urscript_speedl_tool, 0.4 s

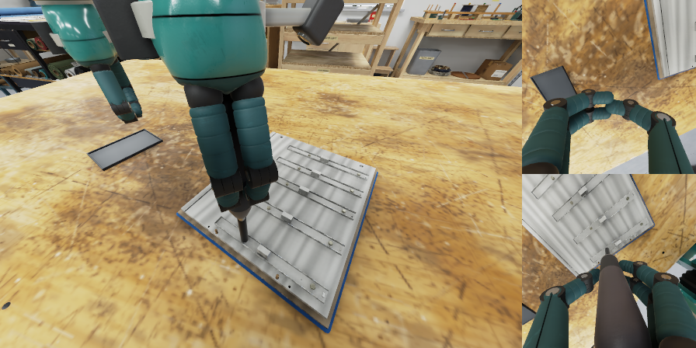R -28 123 120, 2 100 -5, 38 -6 -92, 21, tips 0 -18 143, 12 21 145, -12 18 146. L -227 150 287, 0 100 0, 53 0 -85, 0, tips 0 4 129, 12 -2 129, -12 -4 130. Base. Head 15 45. Camera 277, 0 71 71, 100 0 0

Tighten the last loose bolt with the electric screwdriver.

speedl(in_tool([0.000, 0.000, 0.000, 0.00, 0.00, 0.00]), a=5) # right
rq_move(244) # right
set_thumb([0.000, 0.000, 0.000]) # right
set_index([0.000, 0.000, 0.000]) # right
set_middle([0.000, 0.000, 0.000]) # right
speedl(in_tool([0.000, 0.000, 0.000, 0.00, 0.00, 0.00]), a=5) # left
rq_move(255) # left
set_thumb([0.000, 0.000, 0.000]) # left
set_index([0.000, 0.000, 0.000]) # left
set_middle([0.000, 0.000, 0.000]) # left
set_base([0.000, 0.000, 0.000])
set_head([0.00, 0.00])
